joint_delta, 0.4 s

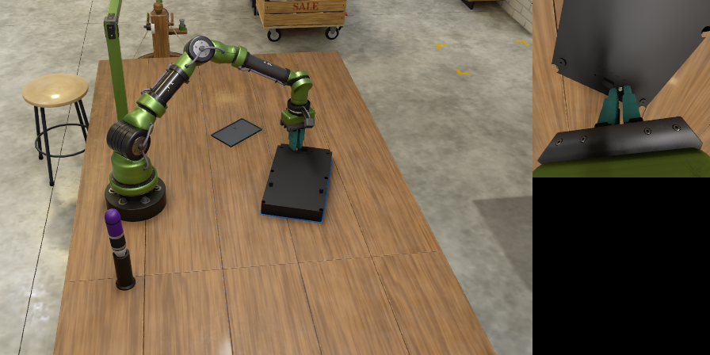R joints -44 54 -44 76 -120 -77 87, 491 166 815, 0 0 -100, -93 -36 0, 12. Camera 143 -1389 1902, 13 78 -61, 99 -14 3

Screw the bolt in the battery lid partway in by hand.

R518479539512454521281500
